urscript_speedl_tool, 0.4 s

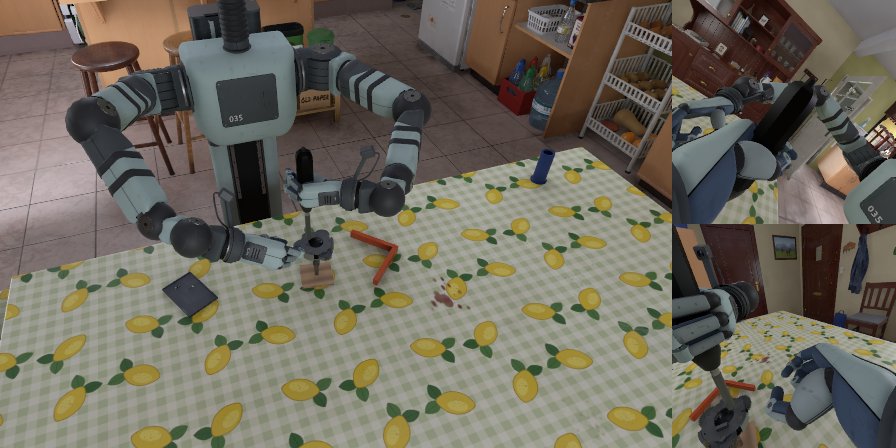R -82 673 666, 46 58 67, 83 -2 -56, 8, tips 14 25 90, 15 54 91, 5 37 62, -8 34 55. L -85 577 778, -65 2 76, 76 -3 65, 0, tips 12 -47 98, 18 -44 104, 3 -42 103, -11 -42 102. Base. Camera 882, 1 68 74, 100 -1 0

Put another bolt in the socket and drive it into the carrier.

speedl(in_tool([0.047, -0.104, -0.171, -0.30, -0.38, 0.20]), a=5) # right
rq_move(255) # right
set_thumb([0.003, 0.023, -0.007]) # right
set_index([0.003, -0.019, -0.009]) # right
set_middle([0.000, 0.000, -0.006]) # right
set_ring([0.000, 0.000, -0.007]) # right
speedl(in_tool([0.000, -0.001, 0.001, 0.00, 0.00, 0.00]), a=5) # left
rq_move(255) # left
set_thumb([0.000, 0.000, 0.000]) # left
set_index([0.000, 0.000, 0.000]) # left
set_middle([0.000, 0.000, 0.000]) # left
set_ring([0.000, 0.000, 0.000]) # left
set_base([0.000, 0.000, 0.000])
